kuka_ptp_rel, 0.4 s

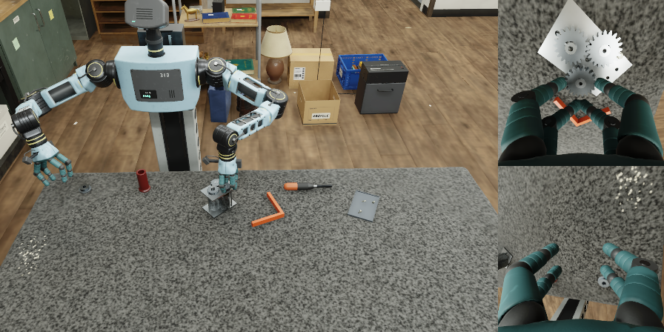R joints 45 64 -30 104 84 -91 128, 503 -310 206, 23 28 -93, -12 -94 -32, 59, tips 19 -38 131, 19 38 131, -19 38 131, -19 -38 131. L joints 60 61 -62 107 75 -96 33, 462 288 123, 2 3 -100, -99 16 -1, 36, tips 18 26 130, 19 -27 131, -19 -6 130, -19 4 130. Torso joints 659. Base. Camera 1596 346 1146, -77 1 -63, 2 100 0

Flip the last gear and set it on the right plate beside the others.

L: PTP_REL {A1 1.42, A2 -2.63, A3 -1.78, A4 0.19, A5 -3.40, A6 -3.94, A7 2.35}
L: GRIP(21.3)
